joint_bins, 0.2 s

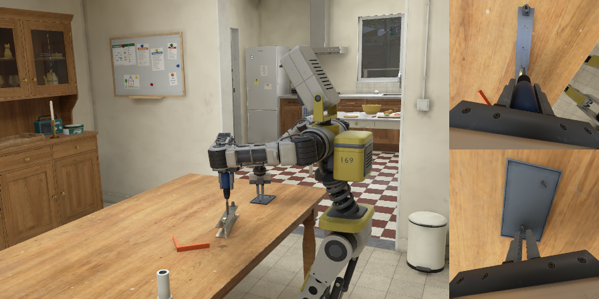R joints 87 47 -123 73 -80 57 85, 494 -352 796, 0 0 -100, -88 -47 0, 10. L joints 84 19 -85 86 -96 92 -13, 468 39 957, 0 -1 -100, -98 -17 0, 36. Torso joints 427. Base. Camera -454 1612 1481, 50 -85 -19, -87 -50 -4

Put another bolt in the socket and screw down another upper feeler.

123 126 128 124 128 125 127 23 127 128 127 127 127 127 127 61 128 128 128 128
